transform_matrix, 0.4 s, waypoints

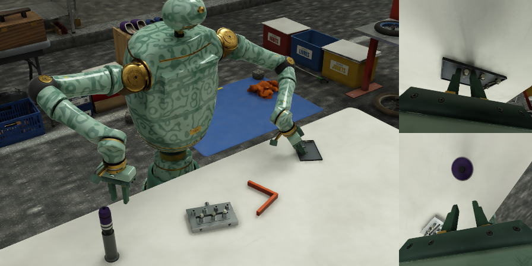R 327 -489 194, 0 0 -100, -90 -44 0, 32. L 436 356 19, 28 43 -85, -84 54 0, 21. Base. Camera 1303 -1056 1132, -62 58 -54, 69 72 -1
right matrix: 0.442 -0.897 0.005 0.327 -0.897 -0.442 0.001 -0.489 0.001 -0.005 -1.000 0.194; gripper: 0.032
left matrix: -0.463 -0.840 0.283 0.436 -0.718 0.543 0.435 0.356 -0.519 -0.002 -0.855 0.019; gripper: 0.021
base: 0.000 0.000 0.000

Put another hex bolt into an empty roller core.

right matrix: 0.438 -0.899 0.002 0.328 -0.899 -0.438 -0.002 -0.489 0.003 -0.001 -1.000 0.194
left matrix: -0.463 -0.840 0.283 0.436 -0.718 0.543 0.435 0.355 -0.519 -0.002 -0.855 0.021; gripper: 0.000
